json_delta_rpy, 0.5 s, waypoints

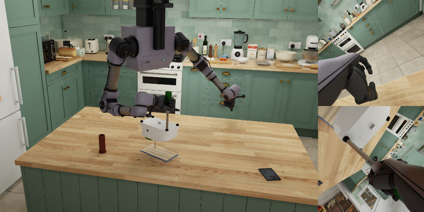R 345 -43 336, 70 70 -14, -70 63 -33, 0, tips 33 78 94, 26 110 122, 5 36 68, -11 31 66, -25 27 67. L 85 750 74, 0 0 -100, 80 -60 1, 11, tips 16 -28 108, 22 -64 110, 5 -44 74, -11 -40 66, -27 -38 59. Base. Camera 1509 -1100 901, -74 58 -33, 62 79 1

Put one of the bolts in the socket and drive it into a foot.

{"right": {"position": {"x": 0.0, "y": 0.0, "z": -6.0}, "rotation": {"roll": -0.1, "pitch": 0.0, "yaw": 0.3}, "thumb": {"thumb_x": 0.0, "thumb_y": -0.2, "thumb_z": -0.7}, "index": {"index_x": -0.1, "index_y": 0.5, "index_z": -0.8}, "middle": {"middle_x": 0.0, "middle_y": 6.8, "middle_z": -10.1}, "ring": {"ring_x": -1.0, "ring_y": 9.0, "ring_z": -16.0}, "little": {"little_x": -2.5, "little_y": 10.6, "little_z": -21.9}}, "left": {"position": {"x": -0.5, "y": 0.8, "z": 0.0}, "rotation": {"roll": 0.1, "pitch": -0.3, "yaw": 0.3}, "grip": 0.12, "thumb": {"thumb_x": 0.1, "thumb_y": 0.7, "thumb_z": 0.0}, "index": {"index_x": 0.2, "index_y": 0.0, "index_z": 0.0}, "middle": {"middle_x": 0.0, "middle_y": -0.1, "middle_z": -0.3}, "ring": {"ring_x": -0.2, "ring_y": 0.0, "ring_z": 0.1}, "little": {"little_x": 0.0, "little_y": 0.0, "little_z": 0.1}}, "base": {"forward": -0.4, "left": 0.3, "turn_left": 0.0}}
